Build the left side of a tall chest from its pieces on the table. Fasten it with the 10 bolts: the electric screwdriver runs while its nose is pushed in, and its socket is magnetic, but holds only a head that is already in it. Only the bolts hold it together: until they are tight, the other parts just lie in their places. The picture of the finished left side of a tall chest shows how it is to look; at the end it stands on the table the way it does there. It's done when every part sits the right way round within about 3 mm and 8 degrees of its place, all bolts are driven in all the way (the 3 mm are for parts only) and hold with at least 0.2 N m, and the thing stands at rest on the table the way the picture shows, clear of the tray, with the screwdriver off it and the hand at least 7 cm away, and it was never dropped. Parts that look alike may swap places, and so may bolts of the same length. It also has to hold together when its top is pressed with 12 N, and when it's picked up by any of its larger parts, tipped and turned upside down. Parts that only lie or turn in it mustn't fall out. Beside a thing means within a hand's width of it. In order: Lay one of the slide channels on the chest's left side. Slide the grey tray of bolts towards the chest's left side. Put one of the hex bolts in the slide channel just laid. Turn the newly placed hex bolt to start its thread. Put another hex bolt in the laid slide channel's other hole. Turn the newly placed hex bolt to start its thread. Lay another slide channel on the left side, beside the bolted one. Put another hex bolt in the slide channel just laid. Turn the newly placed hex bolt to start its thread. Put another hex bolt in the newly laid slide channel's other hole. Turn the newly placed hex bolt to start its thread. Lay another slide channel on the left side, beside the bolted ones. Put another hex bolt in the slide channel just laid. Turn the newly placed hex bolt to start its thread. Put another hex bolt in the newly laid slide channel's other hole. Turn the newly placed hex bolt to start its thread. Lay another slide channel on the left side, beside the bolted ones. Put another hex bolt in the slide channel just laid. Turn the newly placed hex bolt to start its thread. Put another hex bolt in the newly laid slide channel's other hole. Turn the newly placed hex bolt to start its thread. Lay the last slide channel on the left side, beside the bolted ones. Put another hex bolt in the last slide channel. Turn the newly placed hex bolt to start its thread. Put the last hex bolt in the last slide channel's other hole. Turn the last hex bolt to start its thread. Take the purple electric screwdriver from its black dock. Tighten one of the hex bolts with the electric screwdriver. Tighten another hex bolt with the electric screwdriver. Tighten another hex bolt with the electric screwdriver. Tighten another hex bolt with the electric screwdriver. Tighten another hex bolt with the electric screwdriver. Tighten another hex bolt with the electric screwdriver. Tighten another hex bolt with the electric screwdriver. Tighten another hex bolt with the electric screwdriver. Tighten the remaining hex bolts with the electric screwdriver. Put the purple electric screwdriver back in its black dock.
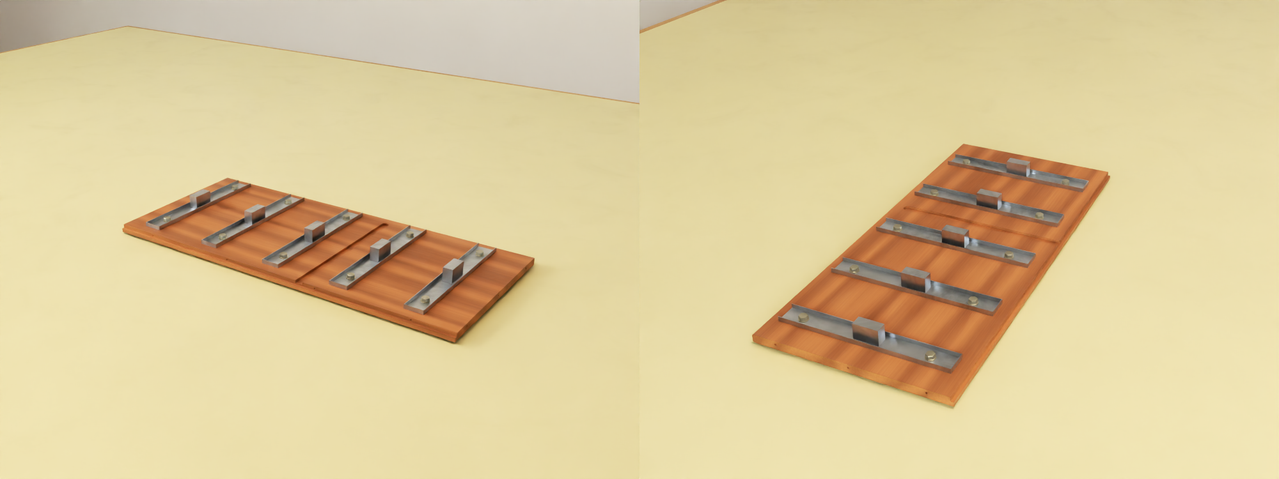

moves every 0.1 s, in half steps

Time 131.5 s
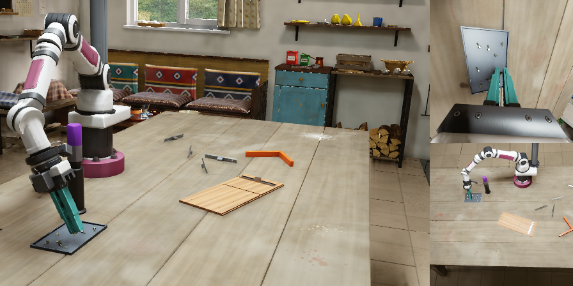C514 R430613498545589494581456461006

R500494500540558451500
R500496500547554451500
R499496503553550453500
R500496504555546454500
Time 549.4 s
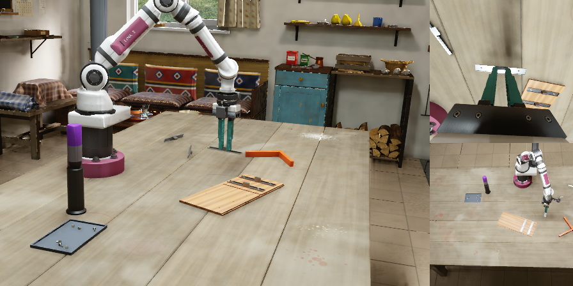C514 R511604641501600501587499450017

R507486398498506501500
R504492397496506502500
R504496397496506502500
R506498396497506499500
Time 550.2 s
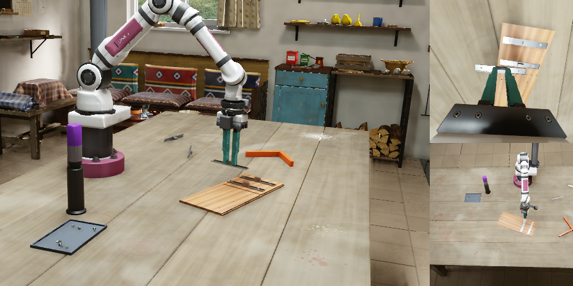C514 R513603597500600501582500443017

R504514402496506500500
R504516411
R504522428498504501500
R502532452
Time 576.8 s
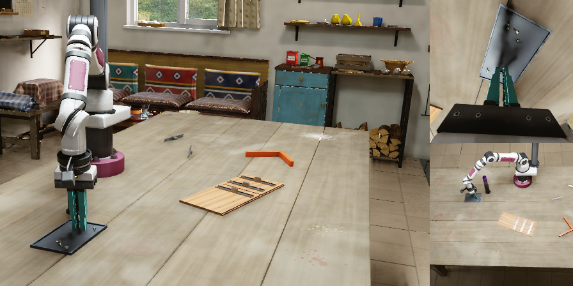C514 R429617510501599514400501499006

R498480501496482484500
R500484500495470473500
R500490500494460465500
R500492500490456462500
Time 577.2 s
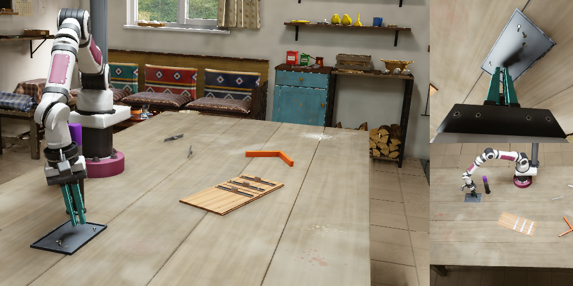C514 R428614510519598511406521474006

R501492497486454463500
R501494497483456462500
R499494498478456462500
R499496498476456461500
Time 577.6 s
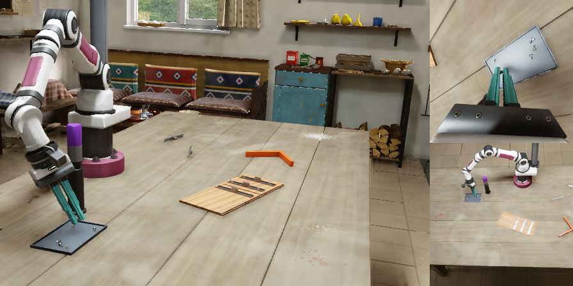C514 R428612510543590508429539441006

R500496496474458462500
R499498494469458462500
R497498495465460462500
R497498495461462459500
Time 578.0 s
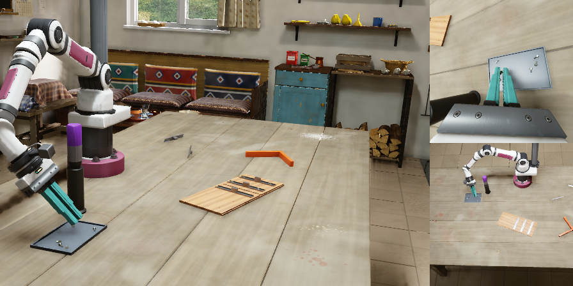C514 R428612509565576504463537415006

R497498495458462461500
R499500494453464461500
R499500494451468460500
R499502494452472464500
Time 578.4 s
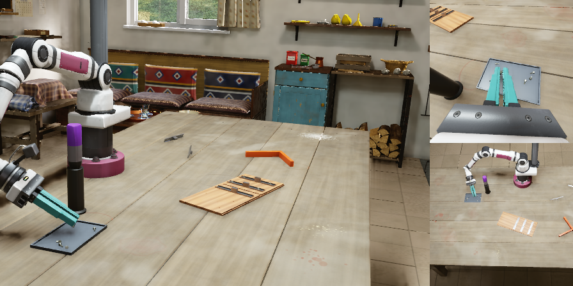C514 R427612507584554501495510401006

R500504496457478468500
R501504497465484475500
R500504500475490481500
R500504500487496491500
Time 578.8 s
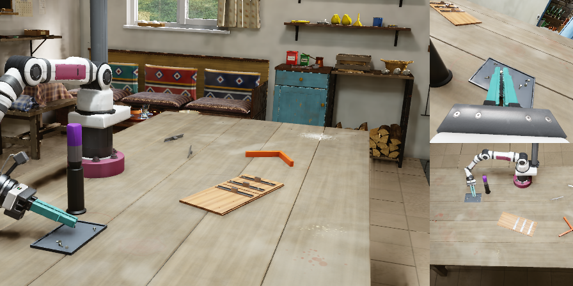C514 R427613507592539499505486401006

hold
hold
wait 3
R500502500
R501506502
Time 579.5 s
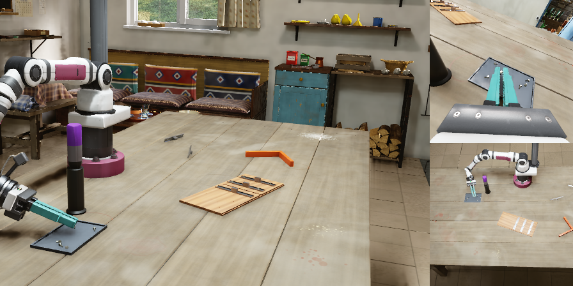C514 R427613507592540499505486401006

R501506502
R500504500
R500504500
R500504500
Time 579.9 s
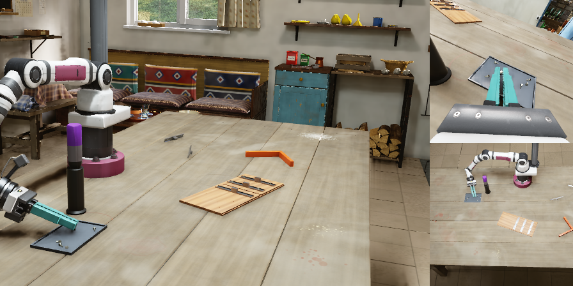C514 R427614507592540499505486401006

R500504500
R500504500
R500504500
R500506500
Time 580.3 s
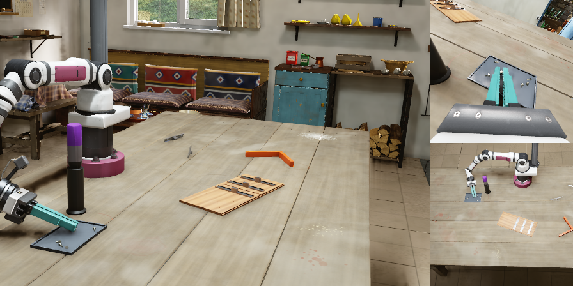C514 R427615507592539499505486401006

R500506500
R500504500
R500500500
hold
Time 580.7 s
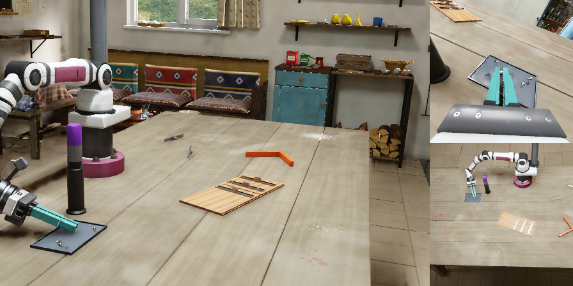C514 R427615507592539499505486401006

hold
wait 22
R500500500500500500520
hold
R500500500500498500500
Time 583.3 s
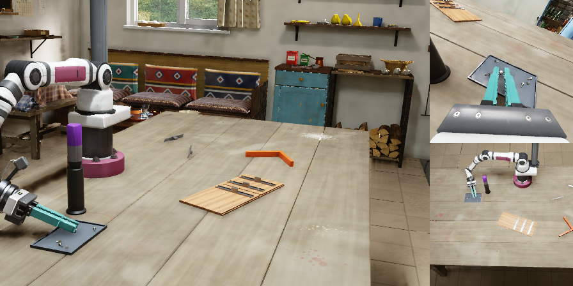C514 R427615507592540499505486401018

hold
hold
R500498500497494513500
R500496500491482527500
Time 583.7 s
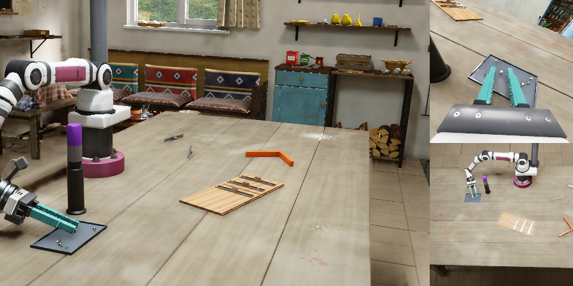C514 R427615507590543501508485401026

R501498502485472541500
R500500500480464553500
R499500498477458561500
R497498499476454564500
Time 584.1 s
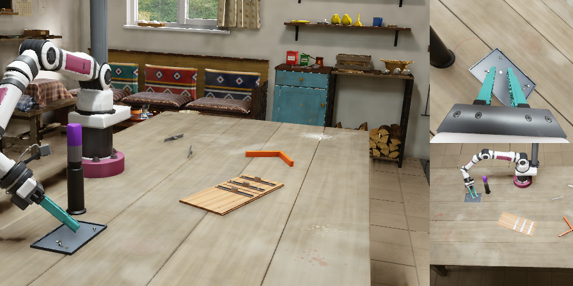C514 R427615507571569512535481408026

R497498499473452563500
R496498497471450562500
R496498497472452555500
R497498499473456545500
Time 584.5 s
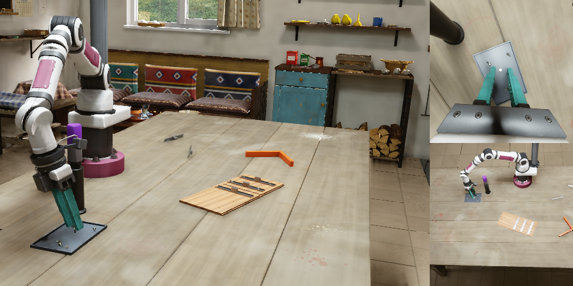C514 R426615506522597511575490435026

R498498501478460536500
R500498500482468527500
R500500500490482516500
R500500500496494506500
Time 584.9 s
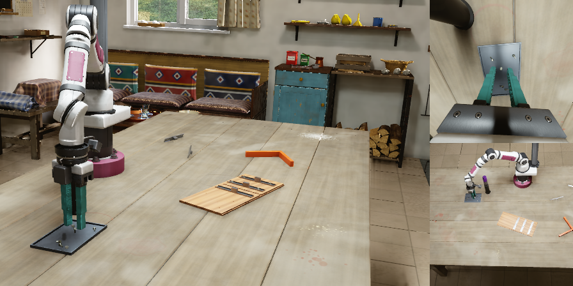C514 R426614506500600500589500455026

hold
hold
hold
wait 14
R500500500500500500488
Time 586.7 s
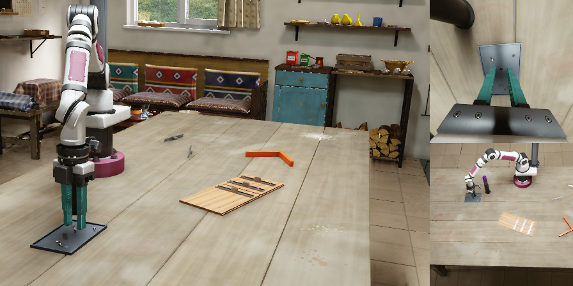C514 R426614506500600499589500455026

R499502503
R498504505
R499506503
R500506500
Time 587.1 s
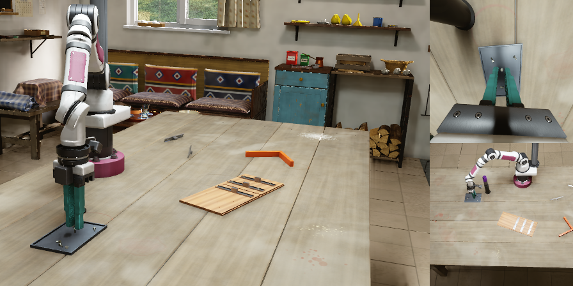C514 R426615507500600499589500455014

R500504500
hold
hold
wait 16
R500500500500500500486
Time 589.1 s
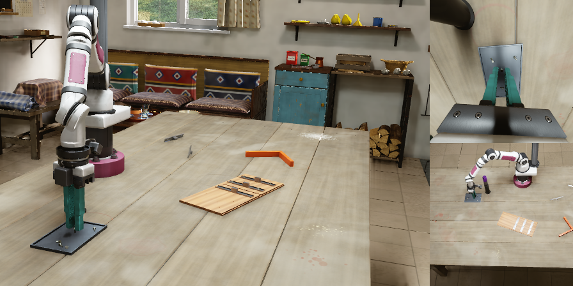C514 R426615507500600499589500455014

hold
hold
hold
hold
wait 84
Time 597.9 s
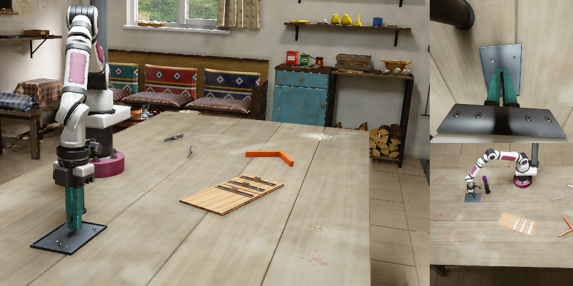C514 R426615507500600499589500455004

hold
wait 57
R505488506500494500500
R514470515500484500500
R534466532502466499500
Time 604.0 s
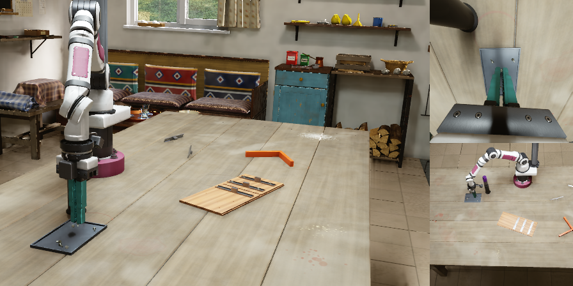C514 R428611509500600499593500464004

R552476550503444501500
R561484559501426502500
R563488562502416499500
R560488561504412498500
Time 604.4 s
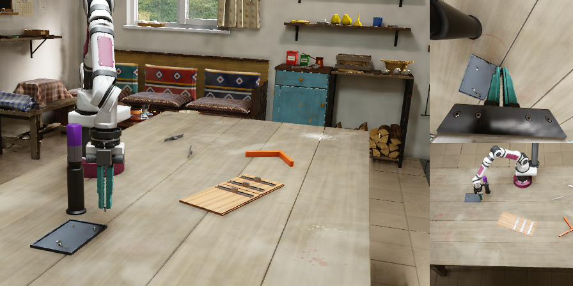C514 R442608521499600499598501520004

R558490558502410499500
R557492554502410499500
R553494552502410499500
R552496550502410499500
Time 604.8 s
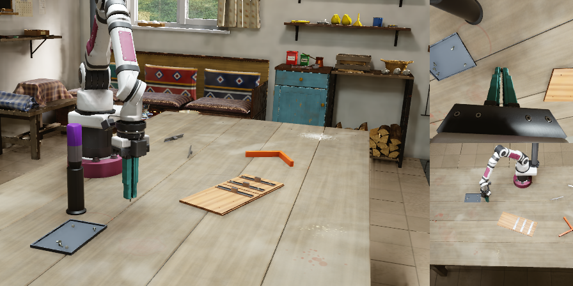C514 R454606533500600499564501577004

R552494550502410499500
R549492549502410499500
R549494547502410499500
R549496547502412499500
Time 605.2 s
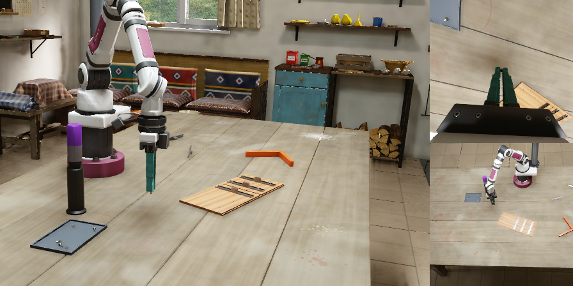C514 R465604544500600499502501600004

R548496545502412499500
R546498546502410499500
R547498548502410499500
R549496547502410499500
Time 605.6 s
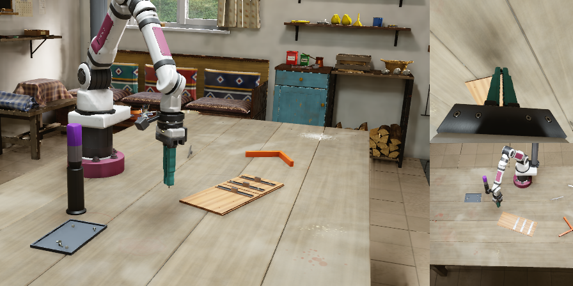C514 R475604554500600499439500579004

R549496547502410499500
R551500548501410497500
R552502550501410497500
R553502552502412499500
